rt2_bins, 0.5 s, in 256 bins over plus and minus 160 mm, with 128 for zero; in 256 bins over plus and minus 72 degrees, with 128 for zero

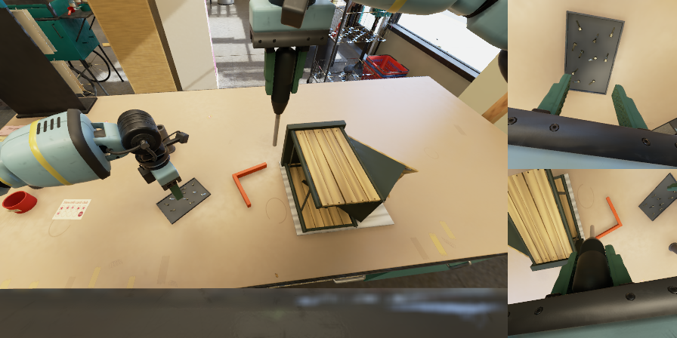R 522 -52 379, 0 0 -100, -13 99 0, 36. L 481 232 94, 0 0 -100, -76 -65 0, 59. Base. Head 0 52. Camera 178 0 570, 62 0 -79, 0 -100 0

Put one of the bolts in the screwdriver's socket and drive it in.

0 128 128 128 128 128 128 195 130 132 125 128 128 196 147 128 128 128 128 128
